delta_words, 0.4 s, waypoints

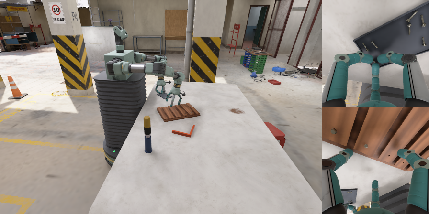R 102 664 1337, -21 97 -7, -93 -22 -30, 109, tips 0 -63 147, 54 31 147, -54 31 147. L 0 685 1609, 0 100 0, 62 0 -79, 12, tips 0 14 133, 12 -7 133, -12 -7 133. Base. Camera 702, 0 47 88, 100 0 0

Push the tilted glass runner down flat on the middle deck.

R right 2 up 1 near 5 open 1t500500500i500500500m500500500 L right 0t500500500i500500499m500500500 B500500500
